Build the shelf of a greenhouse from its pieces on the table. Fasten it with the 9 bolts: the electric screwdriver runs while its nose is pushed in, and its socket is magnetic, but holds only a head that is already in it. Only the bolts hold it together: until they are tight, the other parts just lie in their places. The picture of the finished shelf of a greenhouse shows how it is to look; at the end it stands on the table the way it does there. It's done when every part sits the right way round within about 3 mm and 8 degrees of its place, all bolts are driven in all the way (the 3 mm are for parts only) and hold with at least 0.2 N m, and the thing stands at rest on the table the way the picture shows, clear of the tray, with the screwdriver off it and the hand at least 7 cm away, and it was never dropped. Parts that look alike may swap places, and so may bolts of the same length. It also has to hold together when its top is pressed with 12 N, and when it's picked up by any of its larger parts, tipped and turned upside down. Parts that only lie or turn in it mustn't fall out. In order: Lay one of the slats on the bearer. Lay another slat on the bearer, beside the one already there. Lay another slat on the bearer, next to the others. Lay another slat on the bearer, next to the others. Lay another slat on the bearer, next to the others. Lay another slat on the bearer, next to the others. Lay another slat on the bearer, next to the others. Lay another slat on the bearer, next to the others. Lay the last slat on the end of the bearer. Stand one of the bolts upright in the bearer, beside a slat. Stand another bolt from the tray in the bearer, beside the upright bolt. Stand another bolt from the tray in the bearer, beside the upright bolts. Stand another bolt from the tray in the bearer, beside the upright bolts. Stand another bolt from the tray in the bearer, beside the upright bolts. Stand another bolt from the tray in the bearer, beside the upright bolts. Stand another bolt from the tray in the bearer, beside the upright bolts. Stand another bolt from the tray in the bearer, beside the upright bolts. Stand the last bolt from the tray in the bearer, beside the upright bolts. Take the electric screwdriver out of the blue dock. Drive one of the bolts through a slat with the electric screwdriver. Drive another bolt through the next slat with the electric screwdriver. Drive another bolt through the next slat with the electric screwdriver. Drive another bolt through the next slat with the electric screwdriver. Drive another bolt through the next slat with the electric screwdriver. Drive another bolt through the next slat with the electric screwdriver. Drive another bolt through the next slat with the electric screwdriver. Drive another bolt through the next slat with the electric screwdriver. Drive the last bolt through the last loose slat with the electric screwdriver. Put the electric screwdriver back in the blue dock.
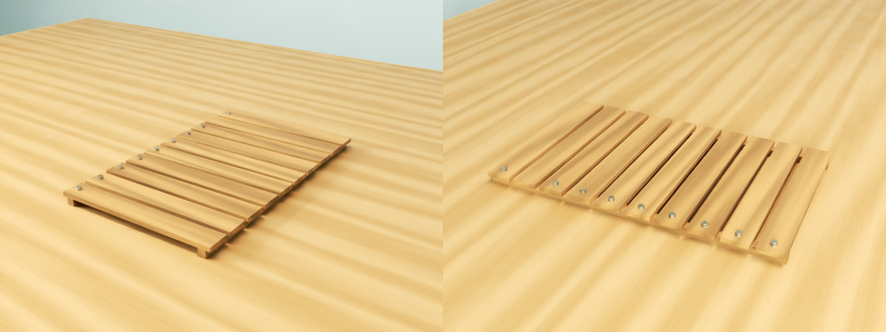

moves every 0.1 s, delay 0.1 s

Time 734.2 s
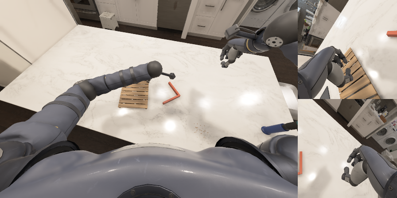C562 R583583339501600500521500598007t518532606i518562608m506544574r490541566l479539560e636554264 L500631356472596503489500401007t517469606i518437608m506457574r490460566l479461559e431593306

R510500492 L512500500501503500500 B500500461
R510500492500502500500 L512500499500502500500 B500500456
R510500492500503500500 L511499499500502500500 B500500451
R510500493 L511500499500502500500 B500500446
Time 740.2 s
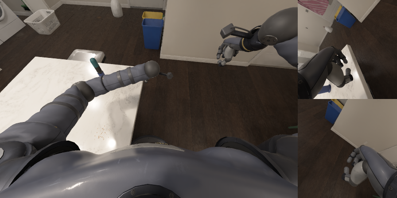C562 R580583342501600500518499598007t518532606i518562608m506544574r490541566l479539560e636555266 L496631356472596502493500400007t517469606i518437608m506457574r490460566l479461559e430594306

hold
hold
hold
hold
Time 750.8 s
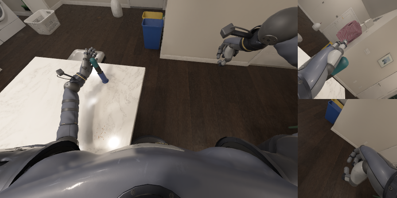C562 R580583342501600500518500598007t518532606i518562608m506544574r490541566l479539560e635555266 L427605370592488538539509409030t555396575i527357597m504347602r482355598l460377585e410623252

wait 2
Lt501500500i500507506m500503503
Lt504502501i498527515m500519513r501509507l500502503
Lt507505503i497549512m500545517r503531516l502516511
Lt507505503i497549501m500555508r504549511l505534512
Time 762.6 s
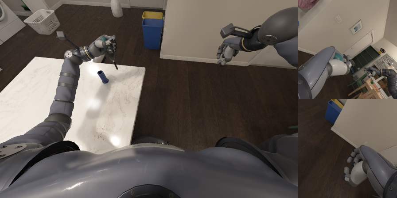C562 R580583342501600500518500598007t518532606i518562608m506544574r490541566l479539560e635555266 L465574359595493471471511405000t535434601i520464570m506465569r491469566l478469566e403610275

Lr499491481
L500499500501500501500i501491484
L500500499
hold
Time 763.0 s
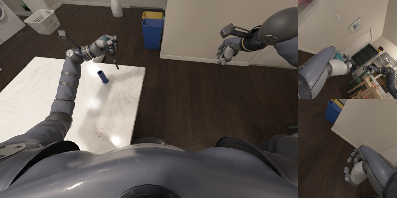C562 R580583342501600500518500598007t518532606i518562608m506544574r490541566l479539560e635555266 L466574358595494468469511406000t536435602i520464570m505465569r491469566l478469566e403610276

Lt498494496
hold
B497500499
R501500499 L501499500t498494496 B491500497
R503499497500501500500 L503498499 B483500494
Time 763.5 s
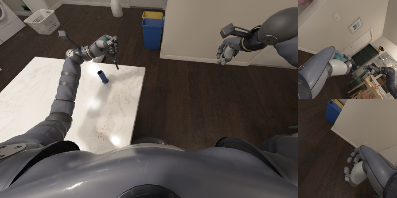C562 R580583342501600500518500598007t518532606i518562608m506544574r490541566l479539560e635555266 L466575358595494469469511405000t536435602i520464570m505465569r491469566l478469566e403610276

R505498494 L506497498501501501500 B475500491
R506498493501501500500 L507498498t498495496r500491481 B468500489
R506499494501501500500 L507499499500501501500 B460501486
R505500495500501500500 L506499500500501500500 B453501484
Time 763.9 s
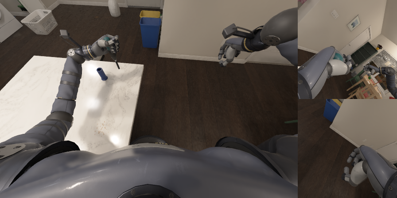C562 R582583340501600500519499598007t518532606i518562608m506544574r490541566l479539560e637554260 L468575359594494467468512406000t536435601i520464570m505465569r491469566l478469566e405609276

R505499495500501500500 L506498500500501500500 B447501483
R503499495 L504498499500501501500m500489488 B442501482
R503499496500501500500 L503498499 B437501479
R504499496 L504498499501501501500 B433501478
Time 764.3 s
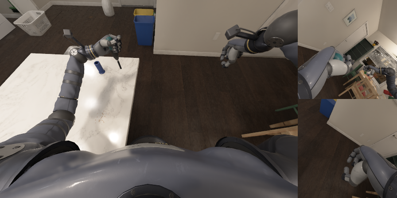C562 R583583339501600500520500598007t518532606i518562608m506544574r490541566l479539560e637554257 L470575359594494466467511406000t536434601i520464570m506465569r491469566l478469566e406609276

R504499496500501500500 L505499499 B430501476
R503499497 L504499499 B428502475
R503499497500501500500 L503499500 B427502475
L502499500500501500500 B427502476
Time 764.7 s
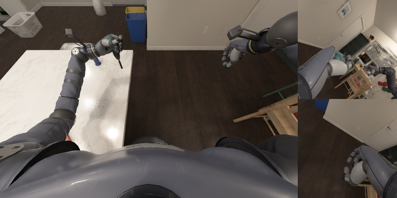C562 R585583338501600500521500598007t518532606i518562608m506544574r490541566l479539560e638553255 L471574360594494465466511407000t536434601i520464570m506465569r491469566l478469566e407609277

R499500500 L499499500i500491484 B428502477
R498500501 Lt498495498r499491482 B430502477
R498500501 L497500500500499501500 B432501479
R498500501500499500500 L497500500 B435501480
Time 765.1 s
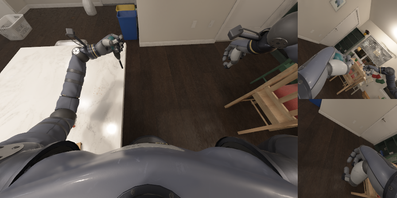C562 R585583338501600500522500598007t518532606i518562608m506544574r490541566l479539560e637553260 L472574360593494464465511407000t536434601i520464570m506465569r491469566l478469566e407609280

R497500501 L497500499 B440501480
R498500501 B445501480
R498501503 L498500501 B451501483
R497500504 L495500501500499501500m499489488 B458501486
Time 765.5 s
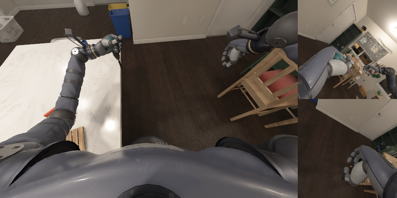C562 R584583339501600500521500598007t518532606i518562608m506544574r490541566l479539560e637554258 L471574359593494465466511407000t536435602i520464570m506465569r491469566l478469566e406609278

R495500504500499500500 L493500500r500491482 B465501489
R493500505500498500500 L493501499501499500500t498495496 B472500492
R493500505 L493500499501499500500 B480500494
R495500505500499500500 L493500500 B488500496
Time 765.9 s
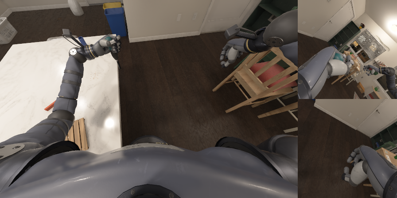C562 R582583340501600500520500598007t518532606i518562608m506544574r490541566l479539560e636554264 L469574359594494466467511406000t536435602i520464570m505465569r491469566l478469566e405610279

R496501505500499500500 L494500501500499501500 B496500498
R494501505500498500500 L494501500500498501500 B500500505
R491501507500498500500 L490500498500498500500 B501500514
R486500509500497500500 L484500495500497500500 B500500525
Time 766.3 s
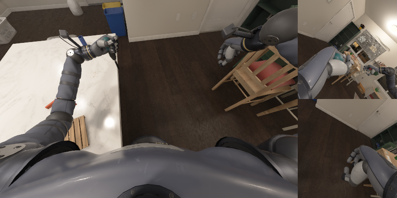C562 R580583341500600500518499598007t518532606i518562608m506544574r490541566l479539560e635555266 L466574358595494468469512406000t536434601i520464570m505465569r491469566l478469566e403610277

R481499509500496500500 L479498493500496500500 B500500535
R479499510500496499500 L477499492500495501500 B500500544
R480500511500496499500 L478499493501496501500t498495498 B500500552
R482500510500496500500 L481500493501496500500i501491484 B500500559
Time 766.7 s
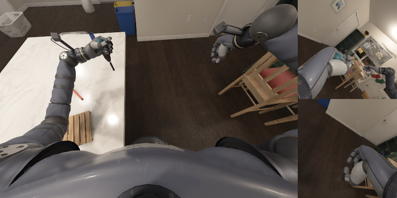C562 R572583346501600500512500599007t518532606i518562608m506544574r490541566l479539560e630558279 L457574356597494475475511404000t536434601i520464570m505465569r491469566l478469566e397610268

R485499508500496500500 L483499493500496500500 B500500565
R486499507500496500500 L485499493500497501500t498495497 B500500571
R486499506501497500500 L486499493500498501500l499491479 B500500576
R488500505501498500500 L488499494500498500500 B500500580
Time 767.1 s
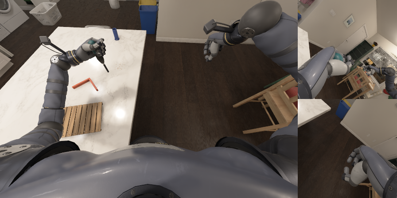C562 R566583349501600500507500600007t518532606i518562608m506544574r490541566l479539560e628560281 L451574354598494479480511403000t536435602i520464570m505465569r491469566l478469566e396610266

R490500504500498500500e496498507 L491499495500498500500 B500500582
R493500502 L493499496 B500500583
R496499501500499500500 L496499497501499501500t498495496r499491483 B500500583
Ll500490479 B500500582
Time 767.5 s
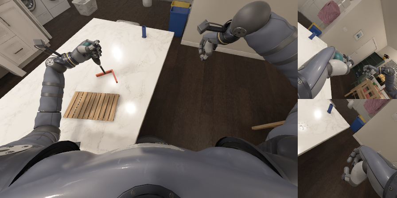C562 R562584351501600500504500600007t518532606i518562608m506544574r490541566l479539560e626560285 L447575352598494482482511402000t536435602i520464570m505465569r491469566l477469565e395611262

R501500499 L501499500m500489489 B500500580
R503500498 L503499501500501500500t498495497 B500500576
R506499497501501500500 L506499502 B500501571
R508499495501502500500 L509499503500502501500 B500501566
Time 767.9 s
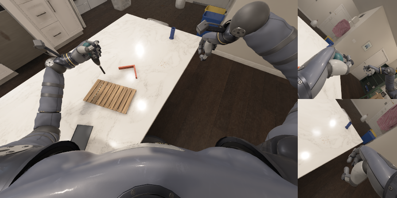C562 R562584351501600500503500600007t518532606i518562608m506544574r490541566l479539560e626560285 L447575352598494482483511402000t536435601i520464570m506465569r491469566l478469565e395611262

R511500494500503500500 L511499503500502501500 B500501560
R513500493500503501500 L513499504500503501500l500490479 B499501552
R514500492500503501500 L515499505501503501500 B499501543
R517500491500503500500 L518499506501503501500t498495498e505501513 B500501535
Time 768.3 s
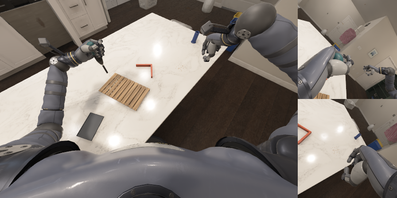C562 R567584349500600501508499600007t518532606i518562608m506544574r490541566l479539560e629559281 L452575354597494478479511403000t536435601i520464570m506465569r491469566l478469565e397611265

R518500490500504500500 L519498506500503500500 B500501526
R518500490500504500500 L520499507500504500500 B500501516
R519499489500504500500 L521499507500505501500
R519499488500504500500 L521499505500504501500
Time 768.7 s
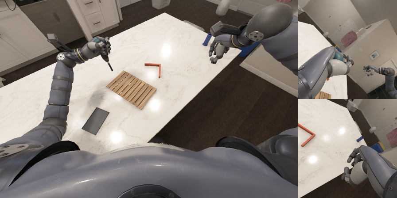C562 R573583345501600501512499599007t518532606i518562608m506544574r490541566l479539560e633558274 L458574356596493474474512404000t536435602i520464570m506465569r491469566l478469565e400610271

R515500490500504500500 L517499504500503501500
R509500494 L510499502t498494496i500491485
R503500497 L504500501500501501500
hold
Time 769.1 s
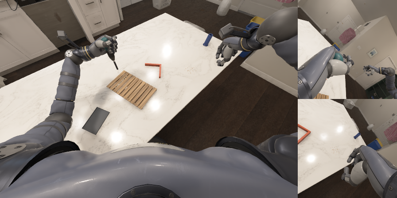C562 R579583342501600501517499598007t518532606i518562608m506544574r490541566l479539560e635556267 L465574358595494469470511405000t536435602i520464570m506465569r491469566l478469565e403610276

R500500500
Lr500491484
hold
hold
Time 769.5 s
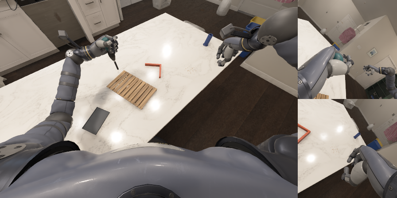C562 R580583342501600501517499598007t518532606i518562608m506544574r490541566l479539560e635556267 L465574358595494469469511405000t536435602i520464570m506465569r491469566l478469565e403610276

Li501491485 B500500500
hold
hold
hold
Lt498494496
hold
hold
hold
Lm499489488
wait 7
Lr499491484
Ll501490479
Lt498495497
hold
hold
hold
Ll500491479
hold
hold
hold
hold
L500503499
L499509498l500491479
L500520499
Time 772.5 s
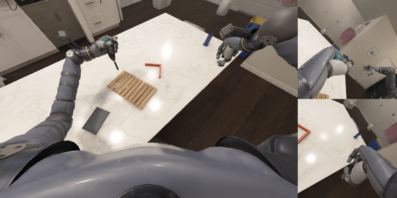C562 R580583342501600501517499598007t518532606i518562608m506544574r490541566l479539560e635556267 L465576358595494469469511405000t536435602i520464570m505465569r491469566l478469565e404610275

L501531500t499495497
L501537500
L500536500
L500529500m500489489
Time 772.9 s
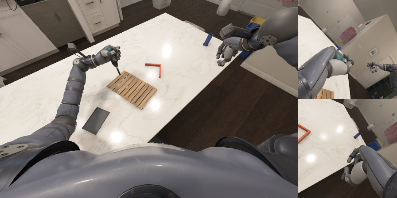C562 R580583342501600501517499598007t518532606i518562608m506544574r490541566l479539560e635556267 L465589358595494469469511405000t536435602i520464570m505465569r491469566l478469565e406614273

L500519500t498495497
L500510500501500501500
L500505500
hold
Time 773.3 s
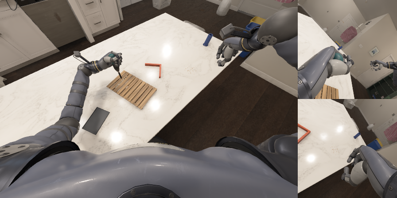C562 R580583342501600501517499598007t518532606i518562608m506544574r490541566l479539560e635556267 L465597358595494469469512405000t536435602i520464570m506465569r491469566l478469565e409616272

L500500500i501491486
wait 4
R496502501500499501500 Li500491486
R491506502500497501500t500502500i500498499
R482512504499494502500t500501500i501497499
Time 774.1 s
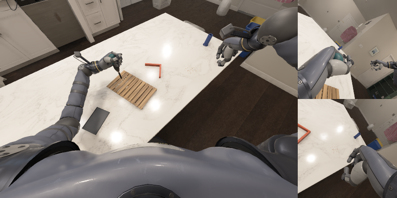C562 R579583342500600501517499599007t518532606i518562608m506544574r490541566l479539560e635556267 L465597358595494469469511405000t536435602i520463570m506465569r491469566l478469565e409616272

R473517506499491504500t500503499i501495498m500500498r500500498l500500498
R464523510498488505500t500505497i501494497m500500497r500500497l500500497
R458528513498486506500t500500501i500501501m500500501r500500501l500500501 Ll499491479
R455529514497485506500l500500502
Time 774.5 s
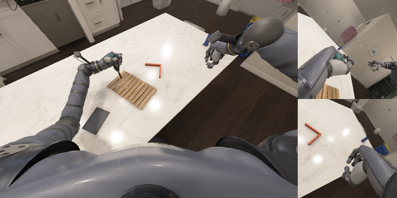C562 R568590345496600498504502600001t518535605i519557606m507544572r490541564l479539558e632560273 L465597358595494469469511405000t536435602i520463570m506465569r491469566l478469565e409616272

R455528513497485506500t500497502i499504502
R455527511497486506500
R455528509497486505500e479518525 Ll500490479
R455527509497486505500 Li501491486
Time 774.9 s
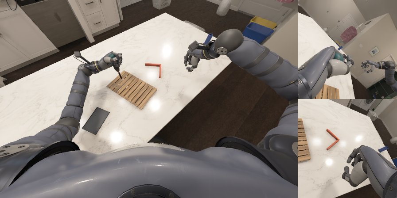C562 R549603350488599491482507598004t518533607i518560608m506544574r490541566l479539560e624569285 L465597358595494469469511405000t536435602i520463570m506465569r491469566l477469565e409616272

R455526510496486505500
R455525511496486505500 Lr500491483
R456526511496486505500 Ll500490479
R456527512495485504500 Lt497494497m499490488
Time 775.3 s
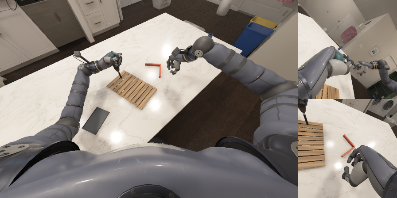C562 R529614354484597482462511592004t518533607i518561608m507544574r490541566l479539560e613577295 L465597358595494469469511405000t536435602i520463570m506465569r491469566l478469565e409616272

R457528513495485504500
R455528513495486504500
R454528512495486503500
R458523510496487502500
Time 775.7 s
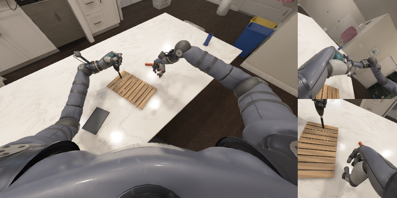C562 R510626359484594471442515580004t518533607i518561608m506544574r490541566l479539560e596584305 L465597358595494469469511405000t535435602i520463570m505465569r491469566l478469565e409616272

R466518508497490502500 Lt498494497
R477512506498493502500
R487508503499496501500e484499505
R495503501 Lt498494496
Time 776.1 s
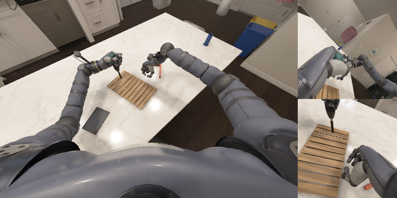C562 R495634362487592462429518568004t518533607i518561608m507544574r490541566l479539560e578587311 L465597358595494469469511405000t536435603i520463570m505465569r491469566l478469565e409616272

hold
hold
R501500500500500500500
hold
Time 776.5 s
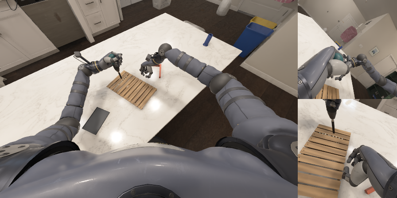C562 R494635362487592463429518568004t518533607i518561608m507544574r490541566l479539560e578587312 L465597358595494469469511405000t536435602i520463570m505465569r491469566l478469565e409616272

hold
Lr499491484
Lm500489489
hold
Lt498494496
hold
hold
hold
hold
hold
hold
hold
hold
hold
hold
hold
hold
hold
hold
hold
hold
hold
Lt498495496i501491485
hold
hold
hold
Lt499495498
Lm499490488
Lr499491483
Lt498495497
hold
hold
hold
Ll501490479
hold
hold
Ll500490479
hold
hold
Lr500491484
Lm500489489
hold
hold
hold
hold
Ll499491479
Li500491486
hold
hold
hold
hold
hold
Ll500490479
Lt497495497
Lr499491483
hold
hold
Lm499489488
hold
Li501491485
hold
hold
Lt498495496l500490479
hold
hold
Lt499495497
hold
hold
Lt498495498
hold
hold
hold
hold
hold
hold
hold
hold
hold
Lm500489488
hold
Lt498494496
hold
hold
hold
Li501491486
Lr500491484
hold
hold
hold
hold
hold
hold
Lr499491484
hold
hold
Lt498495497
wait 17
Li501491485
hold
hold
hold
hold
hold
hold
L501500499
L504503498501500503500
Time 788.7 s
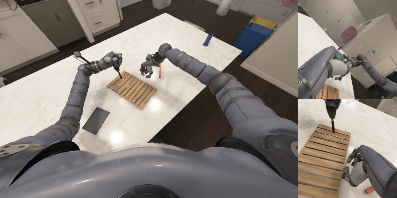C562 R494635362487592462428518568004t518533607i518561608m507544574r490541566l479539560e578587312 L465597358595494469469511405000t536435602i520463570m506465569r491469566l478469565e409616272

L507506497502500505500
L508507496503499506500
L508508495503499507500
L508508495503500507500m499489489
